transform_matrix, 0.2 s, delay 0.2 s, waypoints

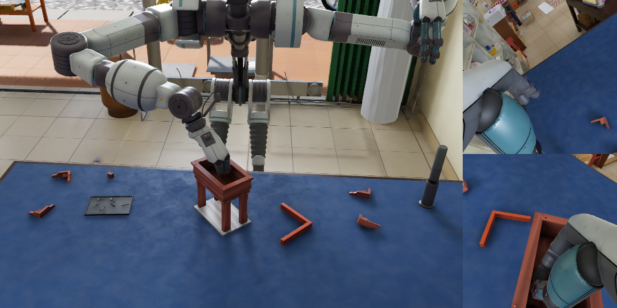R 627 -14 923, -31 16 -94, 85 50 -20, 0, tips 22 49 151, 25 66 153, 9 56 78. L 505 555 1299, -1 1 -100, -100 0 1, 119, tips 21 14 152, 30 -130 154, 6 -130 154. Base. Camera 1868 103 1803, -83 -6 -55, -7 100 0
right matrix: -0.432 0.846 -0.313 0.627 0.853 0.496 0.164 -0.014 0.294 -0.196 -0.936 0.923; gripper: 0.000; thumb: 0.022 0.049 0.151; index: 0.025 0.066 0.153; middle: 0.009 0.056 0.078
left matrix: 0.005 -1.000 -0.006 0.505 -1.000 -0.005 0.008 0.555 -0.008 0.006 -1.000 1.299; gripper: 0.119; thumb: 0.021 0.014 0.152; index: 0.030 -0.130 0.154; middle: 0.006 -0.130 0.154
base: 0.000 0.000 0.000

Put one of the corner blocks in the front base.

right matrix: -0.426 0.842 -0.332 0.622 0.856 0.494 0.154 -0.018 0.294 -0.218 -0.931 0.924; thumb: 0.022 0.051 0.150; index: 0.025 0.064 0.152
left matrix: 0.004 -1.000 -0.003 0.505 -1.000 -0.004 0.009 0.555 -0.009 0.003 -1.000 1.299
